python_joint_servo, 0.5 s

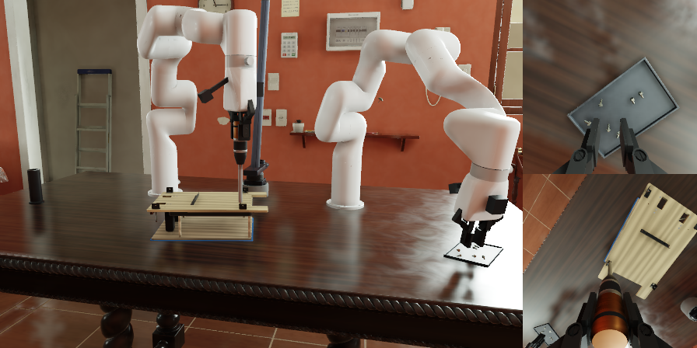R joints 36 21 11 81 -5 79 96, 470 77 287, 1 -1 -100, -75 -66 0, 34. L joints -43 27 6 110 -6 53 172, 456 639 52, -15 -7 -99, -43 90 0, 26. Camera 1505 368 386, -96 -22 -19, -22 97 1
right.servo_j([0.636, 0.359, 0.193, 1.414, -0.085, 1.375, 1.683])
right.gripper.move(0.034)
left.servo_j([-0.747, 0.467, 0.106, 1.928, -0.105, 0.918, 3.004])
left.gripper.move(0.026)

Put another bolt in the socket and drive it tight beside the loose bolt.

right.servo_j([0.636, 0.361, 0.193, 1.426, -0.085, 1.362, 1.684])
right.gripper.move(0.024)
